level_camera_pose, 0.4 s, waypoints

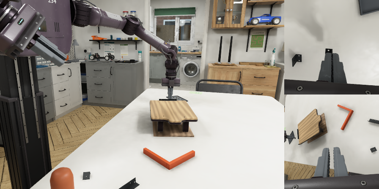R -199 39 498, 62 64 45, -12 64 -76, 7. L 179 334 1251, -1 100 -2, 100 1 0, 1. Base. Camera 395, 0 25 97, 100 -1 0
R450510374562564545488564424007 L545584563499600498600501500001 B500500500

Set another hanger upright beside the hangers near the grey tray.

R450510374562564545488564424008 L546586565500600500600500499000
